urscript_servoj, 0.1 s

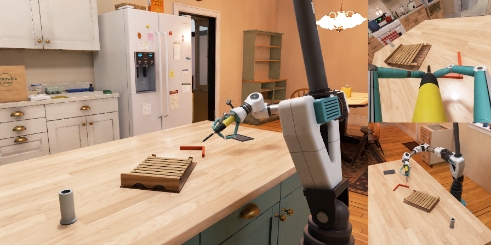R joints 87 79 -83 104 -40 44 -106, 622 -183 108, 34 80 -50, 37 -60 -71, 19, tips 0 -16 166, 14 8 166, -14 8 165. Torso joints 168. Base. Camera -250 882 446, 69 -69 -20, -71 -71 -1
servoj([1.5186, 1.3713, -1.4555, 1.8084, -0.6971, 0.7651, -1.8553])
rq_move(227)
set_thumb([0.000, -0.016, 0.166])
set_index([0.014, 0.008, 0.166])
set_middle([-0.014, 0.008, 0.165])
set_torso([0.168])
set_base([0.000, 0.000, 0.0000])

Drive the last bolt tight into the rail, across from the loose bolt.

servoj([1.5258, 1.3692, -1.4562, 1.8104, -0.7105, 0.7672, -1.8393])
rq_move(249)
set_thumb([0.000, 0.004, 0.152])
set_index([-0.009, -0.005, 0.149])
set_middle([0.011, -0.010, 0.143])
set_base([-0.001, 0.044, -0.0007])
